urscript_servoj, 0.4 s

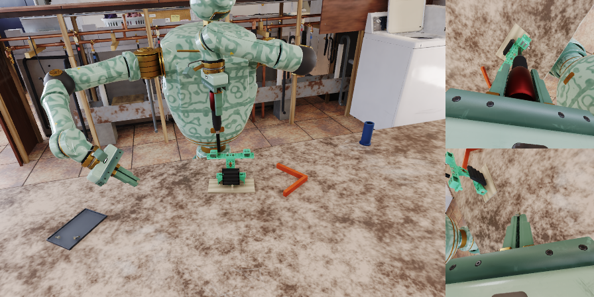R joints 99 71 -108 91 -61 70 -74, 489 -320 888, 6 71 -70, 81 -45 -38, 3. L joints 105 4 -73 99 -133 135 -34, 398 -40 1050, 1 0 -100, -98 -18 -1, 36. Torso joints 267. Base. Camera 1249 -181 1392, -86 16 -49, 21 98 -5
servoj([1.7195, 1.2471, -1.8785, 1.5799, -1.0719, 1.2184, -1.3001]) # right
rq_move(249) # right
servoj([1.8260, 0.0776, -1.2786, 1.7323, -2.3290, 2.3526, -0.5903]) # left
rq_move(172) # left
set_torso([0.267])
set_base([0.000, 0.000, 0.0000])

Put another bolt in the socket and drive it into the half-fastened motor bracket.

servoj([1.5470, 1.2069, -1.7739, 1.7367, -0.6596, 0.9808, -1.6993]) # right
rq_move(255) # right
servoj([1.8781, 0.0717, -1.2635, 1.7080, -2.3001, 2.3767, -0.6099]) # left
rq_move(255) # left
set_torso([0.264])
